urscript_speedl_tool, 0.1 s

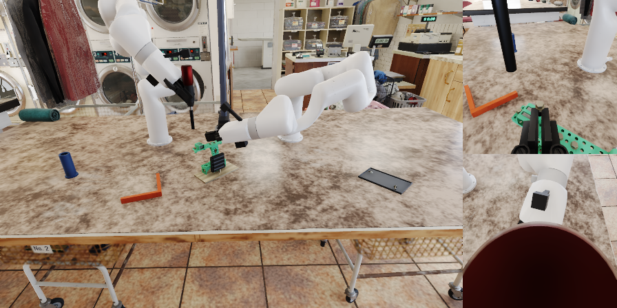R -156 199 853, 66 75 -3, -4 0 -100, 29. L -78 358 863, -91 27 30, 32 0 95, 3. Camera 525, -1 45 89, 100 3 0

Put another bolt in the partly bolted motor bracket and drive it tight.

speedl(in_tool([0.000, 0.000, 0.000, 0.00, 0.00, 0.00]), a=5) # right
rq_move(255) # right
speedl(in_tool([0.031, -0.042, 0.053, 0.65, 0.09, -0.18]), a=5) # left
rq_move(255) # left
